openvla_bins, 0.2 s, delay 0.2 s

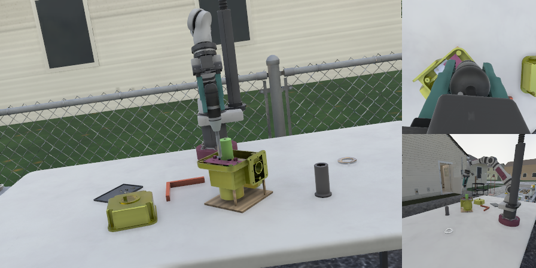R 34 -72 1150, 16 98 -9, -99 16 -2, 35. Camera 1258, -14 -96 -23

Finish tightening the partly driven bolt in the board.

119 129 146 128 128 128 1
